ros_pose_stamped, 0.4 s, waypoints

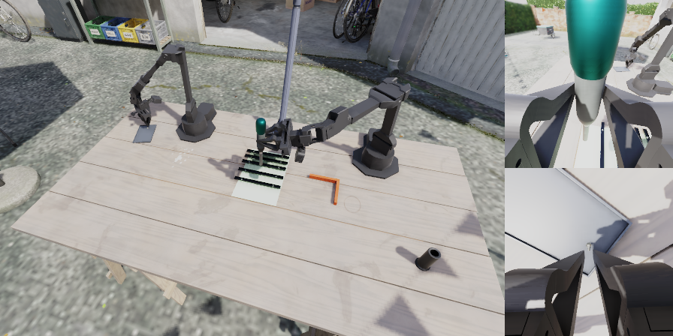R 113 -734 791, 0 0 -100, -58 -81 0, 10. L 409 5 1092, 12 -96 -25, -99 -13 0, 29. Camera 1066 196 1683, -64 -22 -73, -29 96 -3
right_pose: {position: {x: 0.1134, y: -0.7336, z: 0.7909}, orientation: {x: 0.952, y: -0.307, z: 0.001, w: 0.000}}
right_gripper: {position: 0.0101}
left_pose: {position: {x: 0.4086, y: 0.0048, z: 1.0918}, orientation: {x: 0.594, y: -0.524, z: 0.459, w: 0.404}}
left_gripper: {position: 0.0290}

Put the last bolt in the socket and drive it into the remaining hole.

right_pose: {position: {x: 0.1131, y: -0.7332, z: 0.7762}, orientation: {x: 0.952, y: -0.305, z: 0.000, w: -0.001}}
right_gripper: {position: 0.0099}
left_pose: {position: {x: 0.4086, y: 0.0048, z: 1.0918}, orientation: {x: 0.594, y: -0.524, z: 0.458, w: 0.404}}
left_gripper: {position: 0.0190}
